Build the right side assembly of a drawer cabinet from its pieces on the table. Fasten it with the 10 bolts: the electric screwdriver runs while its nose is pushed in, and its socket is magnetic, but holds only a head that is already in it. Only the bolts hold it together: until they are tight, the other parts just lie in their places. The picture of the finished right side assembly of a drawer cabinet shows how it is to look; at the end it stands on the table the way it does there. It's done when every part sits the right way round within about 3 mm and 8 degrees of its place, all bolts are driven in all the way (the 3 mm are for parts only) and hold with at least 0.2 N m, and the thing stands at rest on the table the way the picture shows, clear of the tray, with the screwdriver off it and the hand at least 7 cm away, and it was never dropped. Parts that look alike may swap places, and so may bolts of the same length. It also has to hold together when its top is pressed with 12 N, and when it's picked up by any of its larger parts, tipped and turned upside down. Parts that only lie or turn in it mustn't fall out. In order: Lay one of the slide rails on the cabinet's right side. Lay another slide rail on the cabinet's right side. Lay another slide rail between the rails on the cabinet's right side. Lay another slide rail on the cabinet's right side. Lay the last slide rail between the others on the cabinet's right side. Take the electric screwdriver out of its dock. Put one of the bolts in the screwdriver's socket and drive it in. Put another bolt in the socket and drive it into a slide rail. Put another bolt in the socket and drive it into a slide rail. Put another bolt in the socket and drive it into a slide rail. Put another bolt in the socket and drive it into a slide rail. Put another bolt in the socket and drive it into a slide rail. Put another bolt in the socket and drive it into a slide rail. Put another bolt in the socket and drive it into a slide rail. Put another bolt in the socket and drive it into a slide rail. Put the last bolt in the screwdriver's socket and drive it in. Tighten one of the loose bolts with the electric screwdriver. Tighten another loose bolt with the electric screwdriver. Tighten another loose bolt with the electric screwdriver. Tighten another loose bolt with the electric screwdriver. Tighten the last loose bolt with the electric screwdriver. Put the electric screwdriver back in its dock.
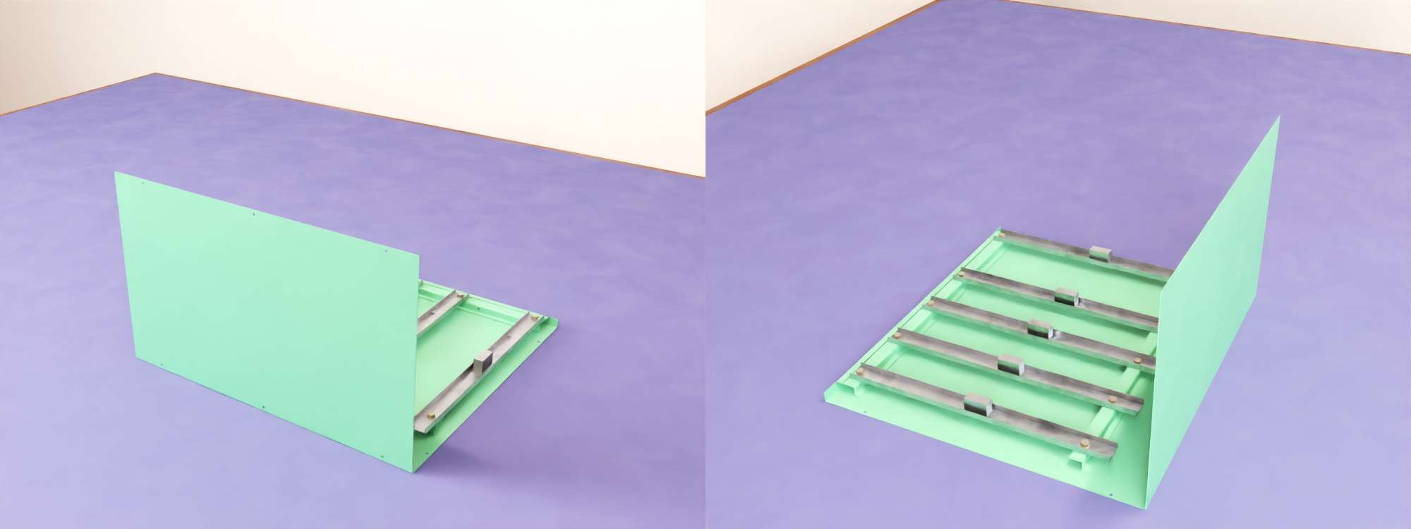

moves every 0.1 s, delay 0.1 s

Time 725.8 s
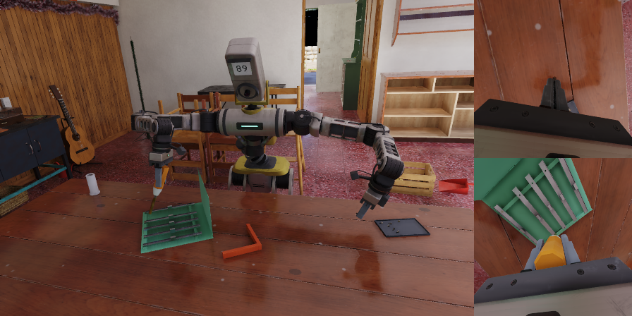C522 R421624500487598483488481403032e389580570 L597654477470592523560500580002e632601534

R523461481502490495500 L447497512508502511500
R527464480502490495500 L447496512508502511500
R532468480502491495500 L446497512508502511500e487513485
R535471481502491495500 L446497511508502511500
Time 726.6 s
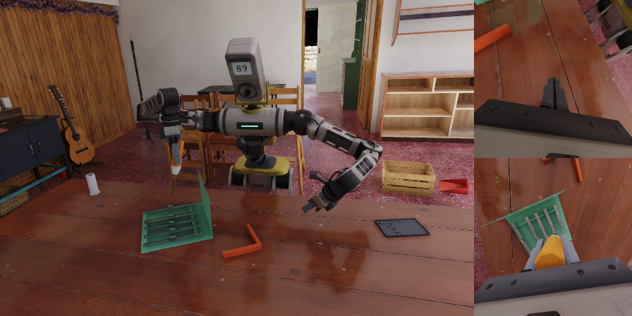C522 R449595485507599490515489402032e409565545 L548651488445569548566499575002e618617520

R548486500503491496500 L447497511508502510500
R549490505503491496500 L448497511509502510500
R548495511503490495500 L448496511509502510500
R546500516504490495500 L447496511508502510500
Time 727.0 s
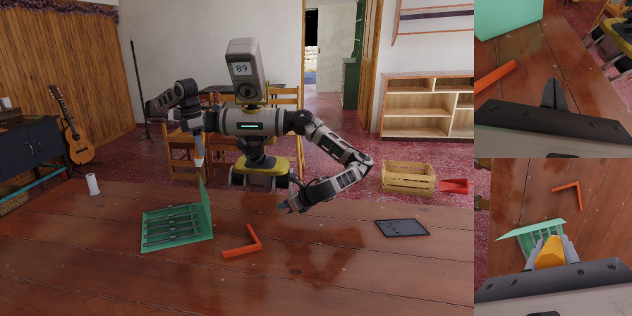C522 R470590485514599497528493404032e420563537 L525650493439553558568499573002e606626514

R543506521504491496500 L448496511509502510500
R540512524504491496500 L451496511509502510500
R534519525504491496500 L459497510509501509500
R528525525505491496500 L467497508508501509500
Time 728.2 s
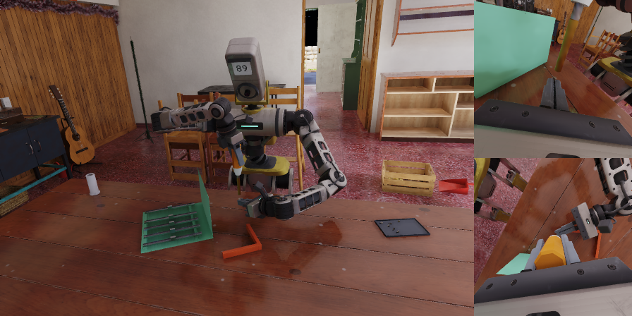C522 R496608502522597513552499414032e423572531 L494647500433524570572500569002e584636510

R500499500
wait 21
R500500500
R500502500
hold
R500501500
hold
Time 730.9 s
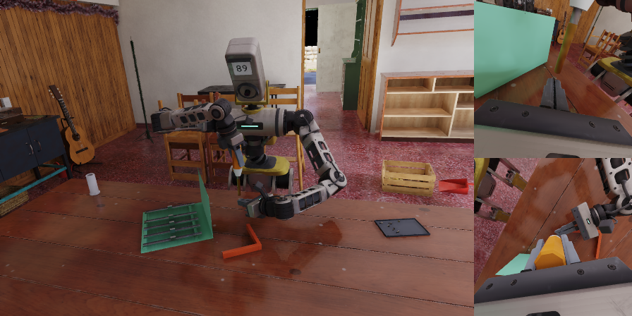C522 R496609501522597513552499414032e423573531 L494647500433524570572500569002e584636510

R500501499
hold
R500501500 L500499500
hold
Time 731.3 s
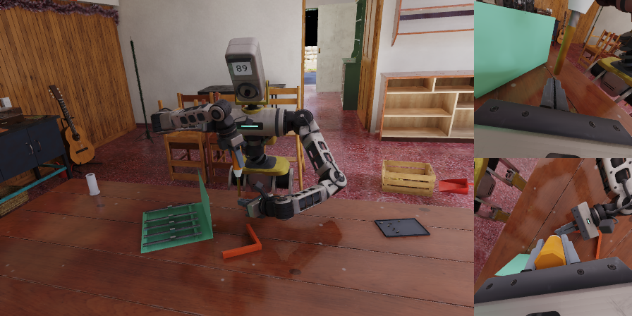C522 R496610501522597513552499414032e423573531 L494647500433524570572500569002e584636510

R500501500
hold
R500501500
hold
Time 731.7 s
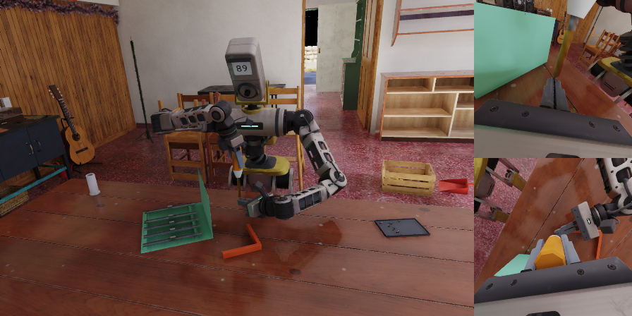C522 R496610501522597513552499414032e423574531 L494647500433524570572500569002e584636510

R499501500
hold
R500501500
R500501500
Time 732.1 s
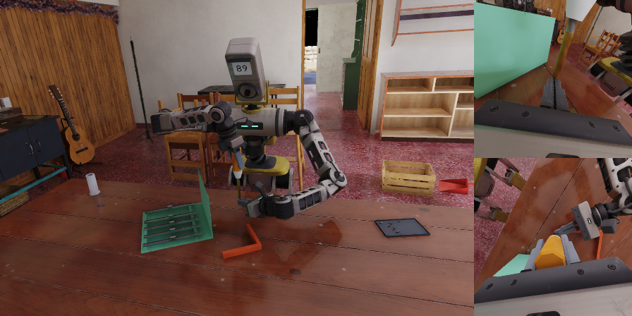C522 R496611501522597513552499414032e423574531 L494647500433524570572500569002e584636510

R500501500
hold
R500501500
R500501500
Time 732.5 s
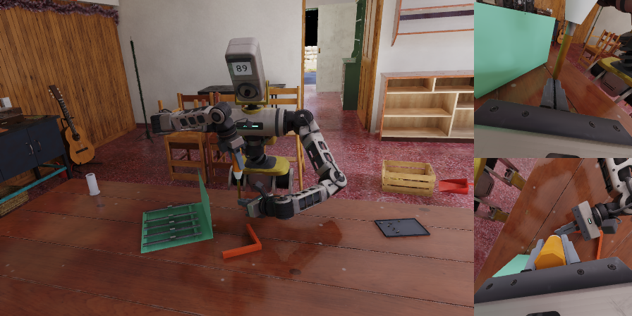C522 R496612501522597513552499414032e423574531 L494647500433524570572500569002e584636510

R500501500
R500501500
R500502500
L500499500
R500499500 L500499500500500500500
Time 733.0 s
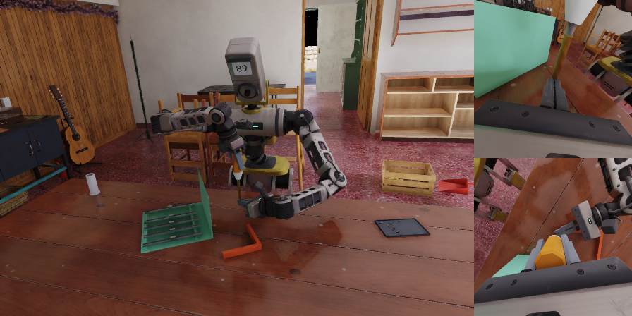C522 R496612501522597513552499414032e423575531 L494647500433525570572500569002e584636510

hold
hold
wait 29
R499500499
hold
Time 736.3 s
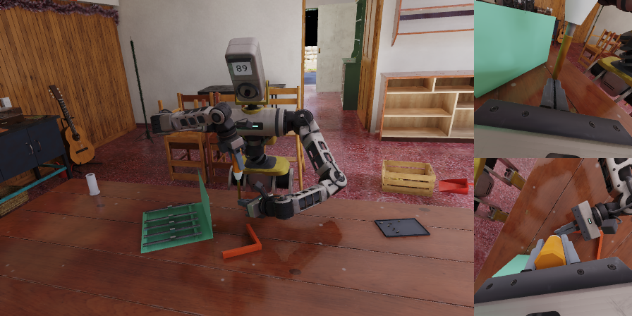C522 R496612501522597513552499414032e423575531 L494647500433525570572500569002e585636510

hold
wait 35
R500501500
R500503501
R500505501
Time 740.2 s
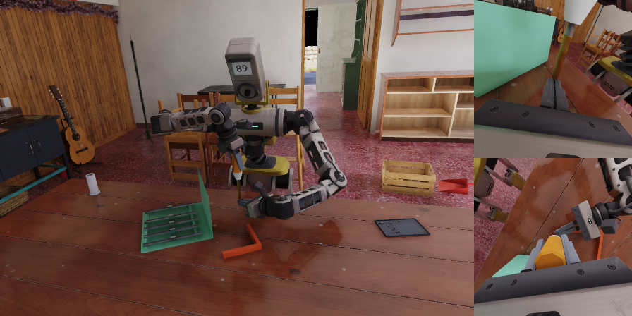C522 R496612501523597513552499414032e423575531 L494647500433525570572500570002e585636510

R500506500
R500505500
R501504500
hold
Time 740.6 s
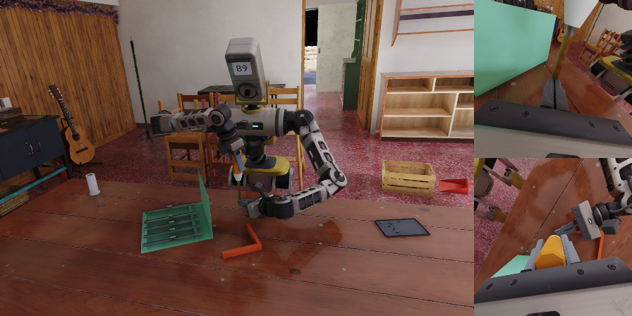C522 R496613501523597513552499414032e423575531 L494648500433526570572499569002e585636510

hold
R501501499
R500497499
R501495500
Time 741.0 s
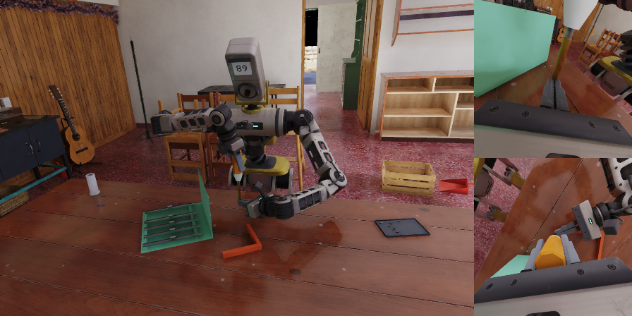C522 R496613501522597513552500414032e423575531 L494647500433525570572500569002e584636510

hold
R500498500
hold
R500499500
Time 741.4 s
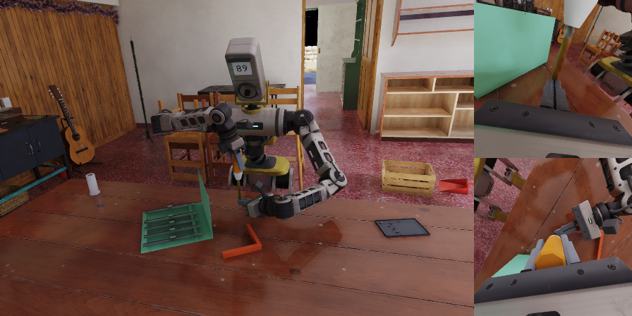C522 R496612501522597513552500414032e423575531 L494647500433525570572500569002e584636510

hold
hold
hold
hold
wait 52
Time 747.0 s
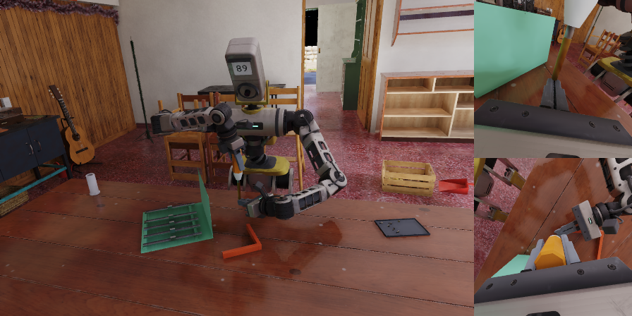C522 R496613501522597513552500414032e423575531 L494647500433525570572500569002e585636510

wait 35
L500501500500500500514
L500501500500500500512
hold
hold
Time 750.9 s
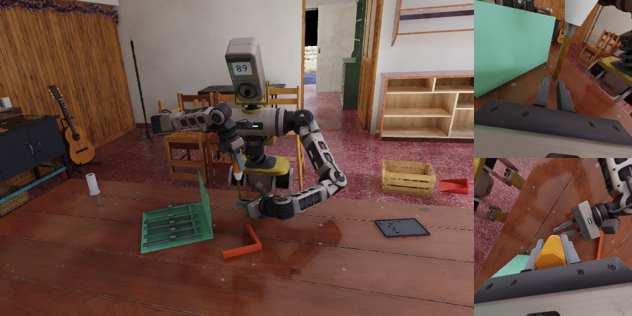C522 R496612501522597513552499414032e423575531 L494647500433524570572500569015e584636510

R500498500
R500494500 L502499498
R500488500 L506498495
R499477501500501500500 L509498494499497499500
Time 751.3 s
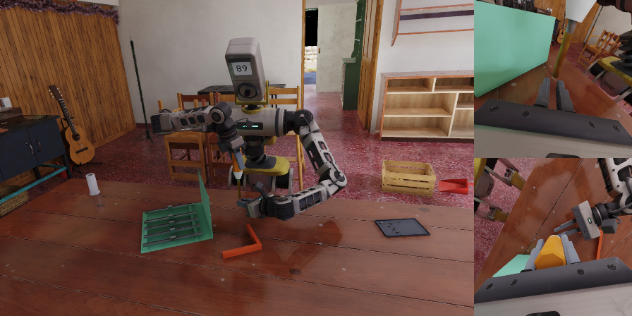C522 R496611501522597513552499414032e423574531 L495647499433525570572500569014e584636510

R497467501500502500500 L512499495497494497500
R492458502500503500500 L521500494495489494500
R487455502500505500500 L531501492493484492500
R479456504500506500500 L540502492493481490500
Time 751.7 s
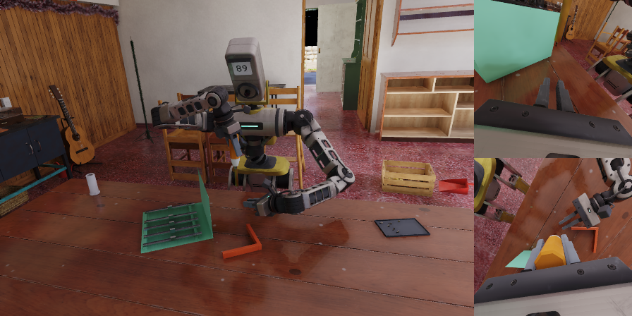C522 R493594502523597512547499412032e424566533 L504647496425535556560500580014e598633514

R472460506500506500500e487476520 L545502491493480489500
R464467507500506500500 L548503490494480488500
R458476508500506500500e476483528 L550502491495480487500
R454491508500506500500 L551502491496480487500
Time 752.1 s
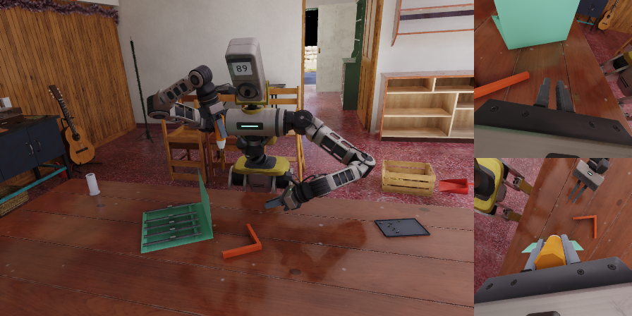C522 R478580504524597510539499408032e416557543 L525648492420553528533499594014e621621526

R453503509500506500500 L551502491497480487500
R456517509500506501500 L552504491498480486500
R460526508500506501500 L553503492499480486500
R467534506500506500500e473520523 L553503492500479487500
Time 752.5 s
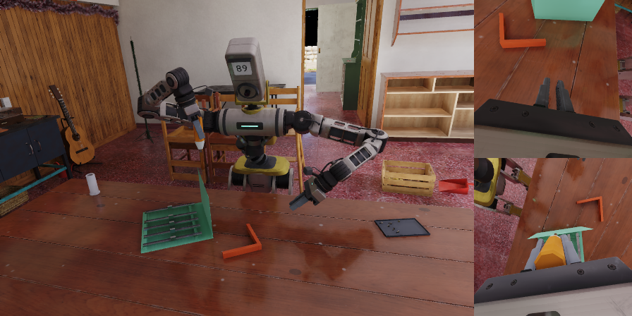C522 R461584508525597507531499405032e405561552 L544649488426568506507499600014e632606536

R472540505501506500500 L553503492501479487500
R478544504501506500500 L554504492502480486500
R484546503500505500500 L554504492503480486500
R489546502500505500500 L555504493504480487500e498468516
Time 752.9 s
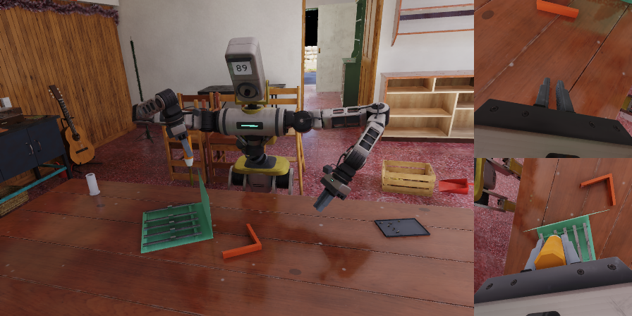C522 R450602510526597505523499403032e395570561 L567651485443581486476499597014e637582547

R493544501500505500500 L555504494505480487500
R496539501500504500500 L555504495506480487500
R497532500500503500500 L555504496507480488500
R498521500 L555504497508479489500
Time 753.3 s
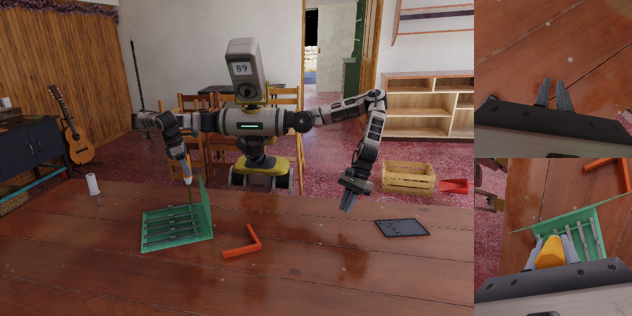C522 R447621511526596504517499401032e390579566 L591652482465591479448499585014e636570552

R500511500 L555505497509479489500
R501505500 L554505497509480489500
L553505497510480490500
L552505498511480491500
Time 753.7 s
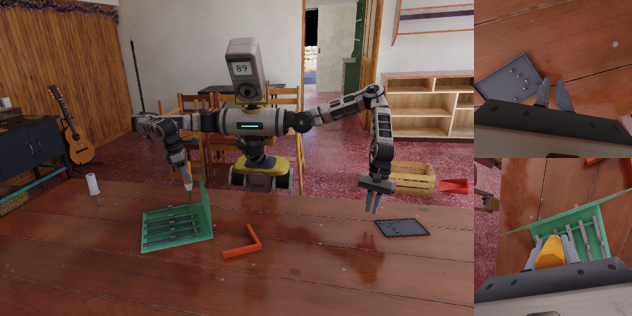C522 R447626510526596504516499401032e390582566 L614654481486598484424499565014e634565552

L550505499511480492500
L542505500510482494500
L533507500508486496500
L520508500505492497500
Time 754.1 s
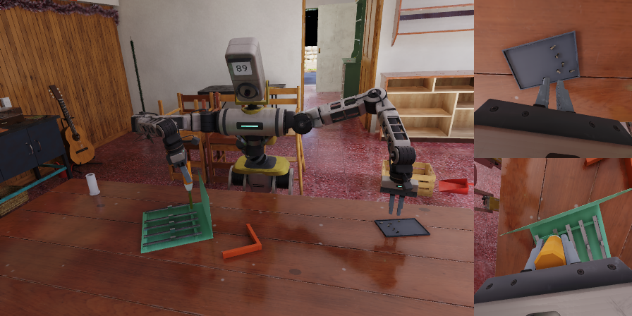C522 R447626510526596504516499401032e390582566 L635657481498600499408499539014e634570546

L508508500502497498500
L502505500501499499500
L501503500
hold
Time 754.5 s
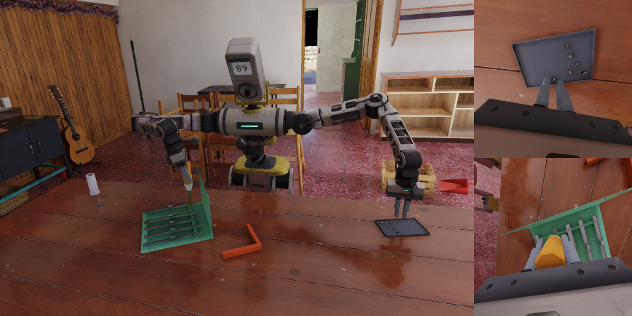C522 R447626510526596504516499401032e390582566 L638659481500600501407500536014e634572545

hold
hold
hold
hold
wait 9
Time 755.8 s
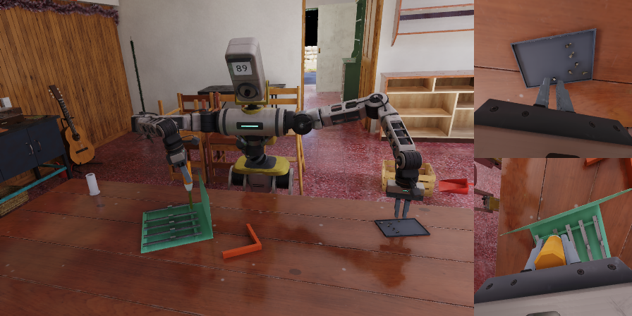C522 R447626510526596504516499401032e390582566 L638659481500600501407500536014e635572544

hold
hold
hold
hold
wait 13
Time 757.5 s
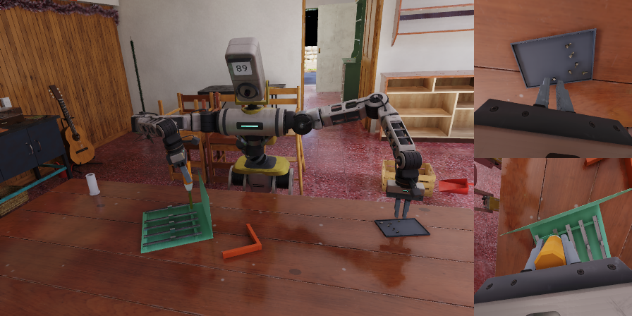C522 R447626510526596504516499401032e390582566 L638660481500600501407500536014e634572544

hold
hold
hold
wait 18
R500500500
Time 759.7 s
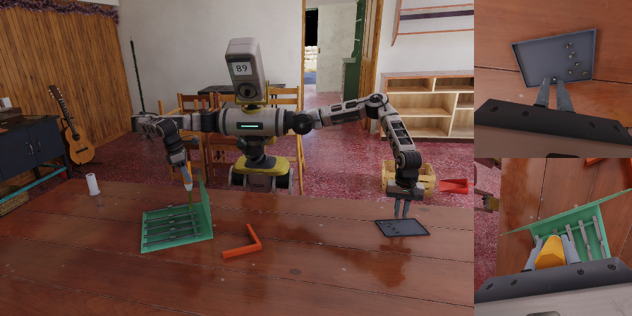C522 R447626510526596504516499401032e390582566 L638660481500600501407500536014e634572544

R499501500
R499502500
R499502500
R499502500
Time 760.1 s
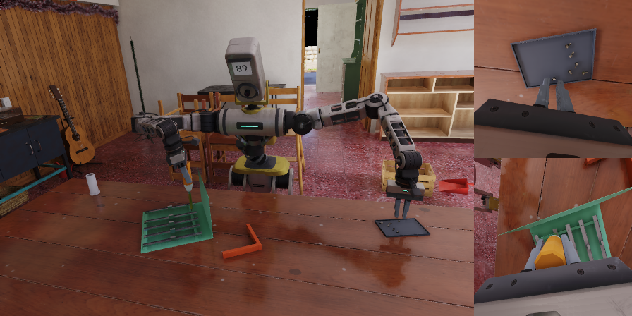C522 R446627510526596504516499401032e390582566 L638660481500600501407500536014e634572544

hold
hold
hold
hold
Re500506498
